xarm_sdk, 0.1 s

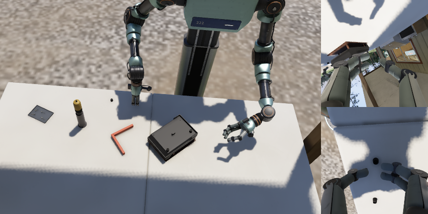R 242 -362 790, 1 0 -100, 100 0 1, 24, tips 0 -21 130, 12 20 131, -12 20 131. L 501 124 880, 47 -83 -31, 83 29 47, 23, tips 0 21 145, 12 -19 146, -12 -19 146. Base. Camera 1279 -284 2164, -59 4 -81, -4 100 7
right.set_servo_cartesian([242.5, -362.2, 790.3, 179.6, 0.1, 89.8])
right.set_gripper_position(159)
right.move_thumb(0.0, -20.7, 129.6)
right.move_index(11.5, 20.2, 130.7)
right.move_middle(-11.5, 19.6, 130.8)
left.set_servo_cartesian([500.9, 123.7, 880.3, 123.6, 55.3, 58.0])
left.set_gripper_position(154)
left.move_thumb(0.0, 20.8, 145.3)
left.move_index(11.5, -19.3, 146.3)
left.move_middle(-11.5, -19.0, 146.2)
base.move(0.0, 0.0, 0.0)

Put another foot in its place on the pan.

right.set_servo_cartesian([242.5, -357.3, 780.4, 180.2, 0.4, 89.8])
right.set_gripper_position(146)
right.move_thumb(0.0, -19.8, 129.6)
right.move_index(11.5, 19.3, 130.7)
right.move_middle(-11.5, 18.6, 130.8)
left.set_servo_cartesian([500.8, 123.6, 880.4, 123.5, 55.3, 57.9])
left.set_gripper_position(152)
left.move_thumb(0.0, 20.2, 145.2)
left.move_index(11.5, -18.6, 146.2)
left.move_middle(-11.5, -18.6, 145.9)
base.move(0.0, -0.1, 0.0)
